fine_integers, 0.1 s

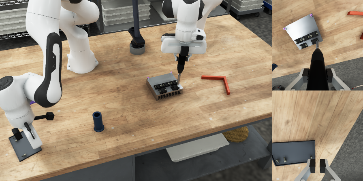R 598 -632 86, 12 8 -99, 93 33 14, 9. L 445 75 224, 8 -3 -100, 34 94 0, 34. Camera 1307 -427 917, -70 22 -68, 30 95 0
59820,-63172,8602,17739,25242,2077,898,44493,7484,22437,5313,30157,-219,3361

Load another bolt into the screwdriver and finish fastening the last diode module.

60466,-67339,6803,17061,25491,1905,949,44494,7484,22521,5312,30165,-218,0
